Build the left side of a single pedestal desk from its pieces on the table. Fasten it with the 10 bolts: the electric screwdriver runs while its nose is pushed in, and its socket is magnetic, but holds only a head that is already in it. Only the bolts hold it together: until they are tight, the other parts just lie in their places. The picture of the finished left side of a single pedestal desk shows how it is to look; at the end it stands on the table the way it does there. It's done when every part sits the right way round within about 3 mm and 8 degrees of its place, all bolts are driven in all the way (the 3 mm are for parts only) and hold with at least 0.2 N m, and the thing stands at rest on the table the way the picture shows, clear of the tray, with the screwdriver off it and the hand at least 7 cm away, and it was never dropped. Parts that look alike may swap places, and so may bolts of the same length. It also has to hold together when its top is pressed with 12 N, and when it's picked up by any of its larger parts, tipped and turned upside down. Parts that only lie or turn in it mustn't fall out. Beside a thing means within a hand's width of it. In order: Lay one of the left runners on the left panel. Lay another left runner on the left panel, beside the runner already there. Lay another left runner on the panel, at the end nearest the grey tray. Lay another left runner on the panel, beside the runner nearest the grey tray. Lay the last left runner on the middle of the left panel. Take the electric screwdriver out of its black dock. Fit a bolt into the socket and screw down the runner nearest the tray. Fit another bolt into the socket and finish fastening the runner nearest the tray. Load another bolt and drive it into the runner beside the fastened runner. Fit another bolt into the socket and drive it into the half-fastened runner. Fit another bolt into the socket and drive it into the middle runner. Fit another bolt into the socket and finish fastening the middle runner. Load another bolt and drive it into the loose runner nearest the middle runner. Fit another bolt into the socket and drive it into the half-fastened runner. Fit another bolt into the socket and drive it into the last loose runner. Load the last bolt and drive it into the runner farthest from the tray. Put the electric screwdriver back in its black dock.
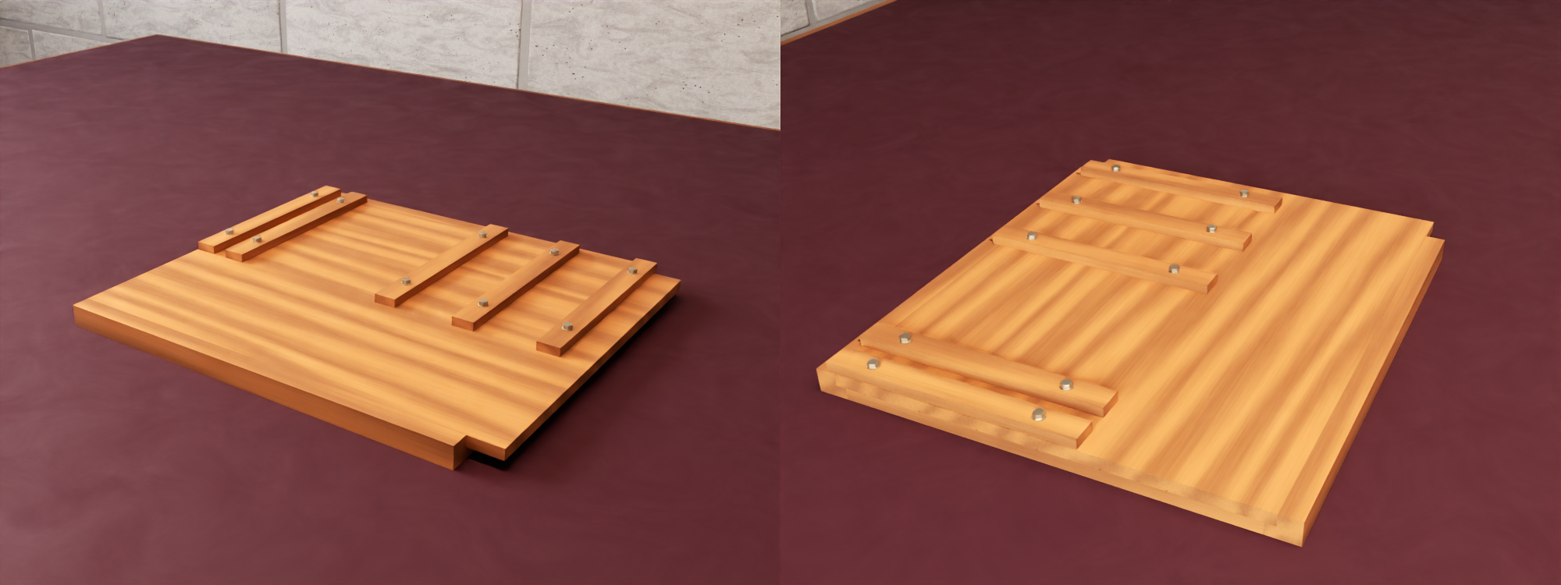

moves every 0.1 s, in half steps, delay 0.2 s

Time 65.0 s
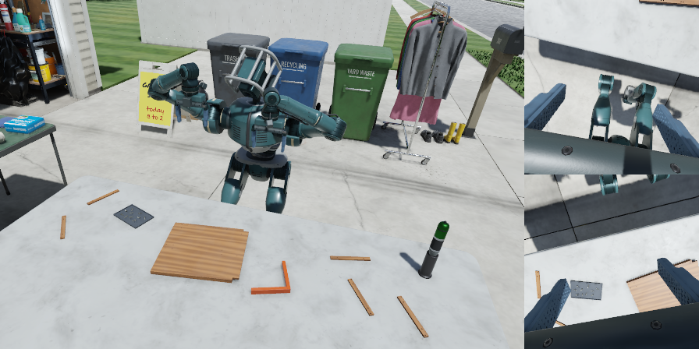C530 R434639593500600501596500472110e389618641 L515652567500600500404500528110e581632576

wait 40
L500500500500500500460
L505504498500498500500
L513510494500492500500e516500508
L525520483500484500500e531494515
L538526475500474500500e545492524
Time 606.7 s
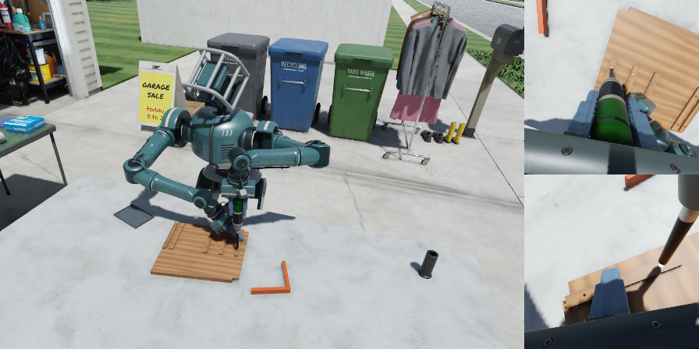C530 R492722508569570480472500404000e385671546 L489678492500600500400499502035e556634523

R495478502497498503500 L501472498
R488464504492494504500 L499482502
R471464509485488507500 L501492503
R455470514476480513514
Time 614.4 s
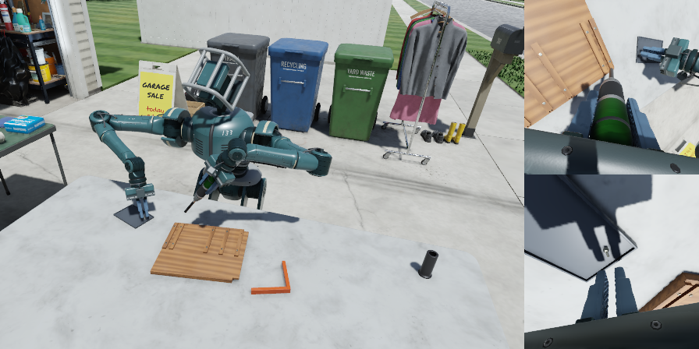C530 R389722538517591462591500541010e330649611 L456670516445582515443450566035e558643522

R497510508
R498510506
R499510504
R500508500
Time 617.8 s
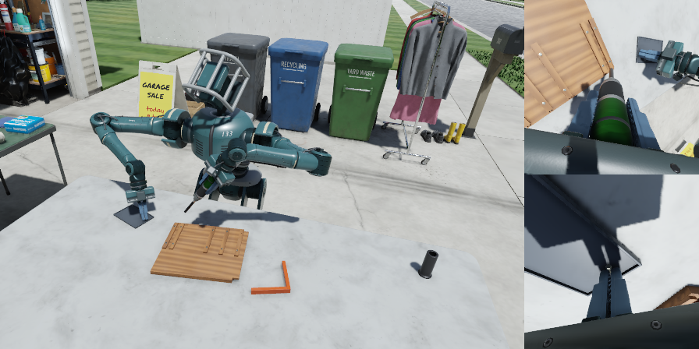C530 R388726540517591462591500541002e330651612 L456670516445582515443450566035e558642522

R510472497504514493500
R517468493508526488500 L500498500
R524472491515538482500
R532476488519548477500
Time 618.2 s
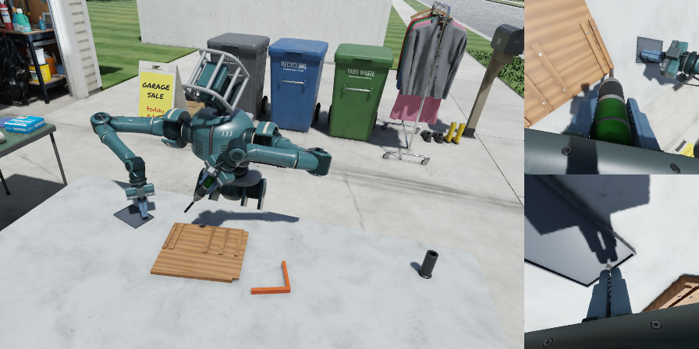C530 R389721539518591463594496534002e330650612 L456670516445582515443450566035e558642522

R537482485520558473500
R541486485522562472500 L500498500
R541486485524564472500
R539486486526566473500
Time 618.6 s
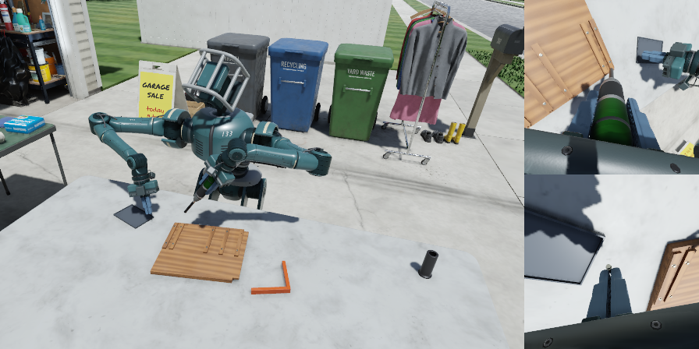C530 R396716537521593468597477496002e331648602 L456670516445582515443450566035e558642522

R539486486526566475500e516486455
R539488486526566475500
R539488486527566477500
R539488486529566478500
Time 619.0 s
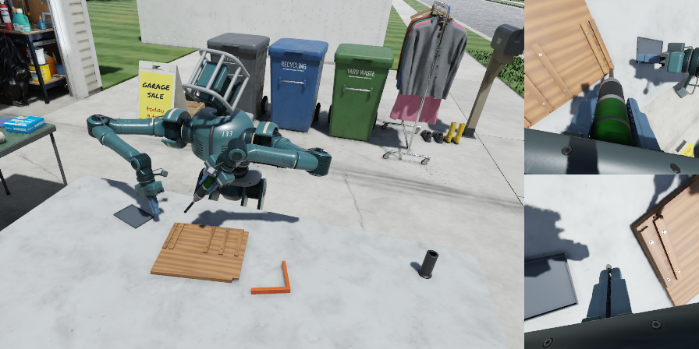C530 R405713534525594475577465447002e335646592 L456670516445582515443450566035e558642522

R539488486528566480500
R539486486530566481500e521486458
R539486484530566481500
R541486485529564483500
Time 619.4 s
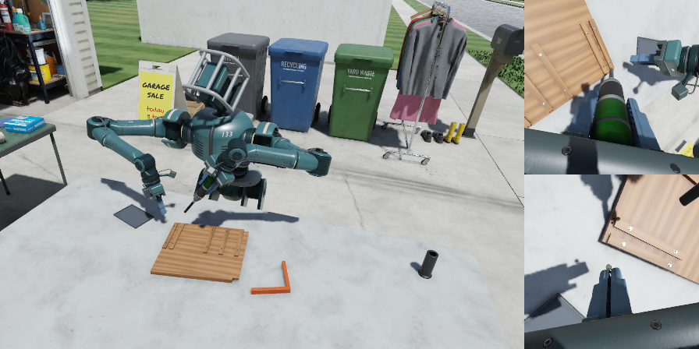C530 R413711531529594482536472411002e339644583 L456670516445582515443450566035e558642522

R542488487528560486500
R543488485525552489500
R539494486520540492500e529488465
R532498488513528494500
